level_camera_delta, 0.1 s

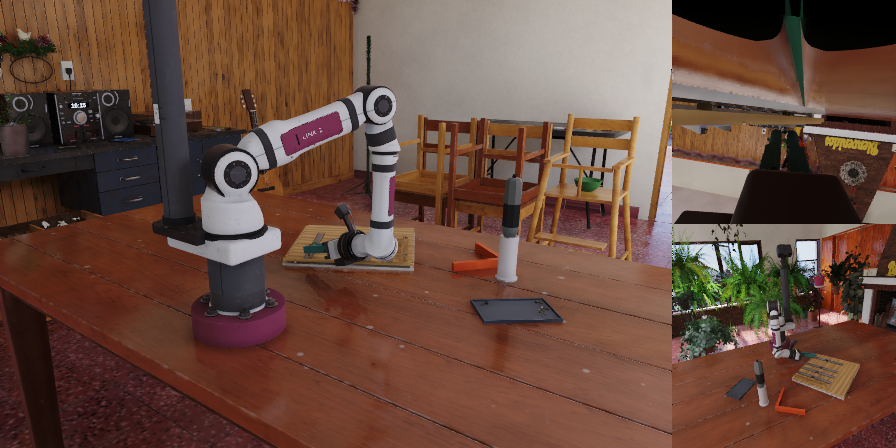R -64 418 1231, -63 28 72, -75 0 -66, 6. Camera 457, 0 28 96, 100 1 0

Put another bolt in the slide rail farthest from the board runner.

R500503500500500500494
